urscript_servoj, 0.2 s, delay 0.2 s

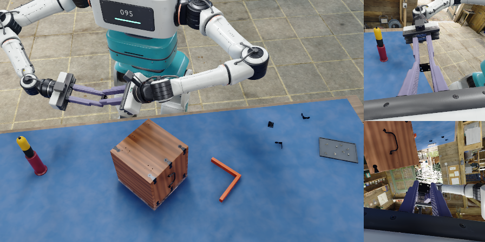R joints 67 54 -89 103 -11 47 -85, 400 -16 258, -12 99 -10, -94 -8 33, 29. L joints 90 52 -95 110 -41 44 -41, 407 8 282, -10 -86 -50, -94 -8 33, 26. Torso joints 374. Base. Camera 1058 482 1091, -60 -18 -78, -29 96 1
servoj([1.1750, 0.9510, -1.5581, 1.7927, -0.1958, 0.8160, -1.4839]) # right
rq_move(198) # right
servoj([1.5630, 0.9051, -1.6532, 1.9170, -0.7215, 0.7693, -0.7130]) # left
rq_move(203) # left
set_torso([0.374])
set_base([0.000, 0.000, 0.0000])

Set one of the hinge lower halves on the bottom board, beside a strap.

rq_move(170) # right
servoj([1.5639, 0.9050, -1.6527, 1.9172, -0.7212, 0.7697, -0.7122]) # left
rq_move(255) # left
